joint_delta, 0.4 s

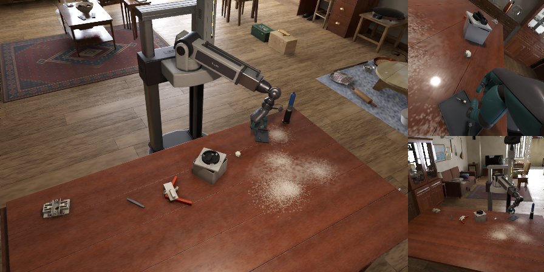R joints -34 75 83 -26 -91 137, 528 215 819, 14 10 -98, -12 -99 -12, 3, tips 18 32 104, 18 64 105, 7 36 87, -9 31 78, -18 32 70. Torso joints 678. Base. Camera 1517 -726 1919, -65 38 -66, 48 88 3

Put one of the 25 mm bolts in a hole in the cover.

R502496504501505501501t500500500i500500500m500500500r500500500l501501500 B500500500
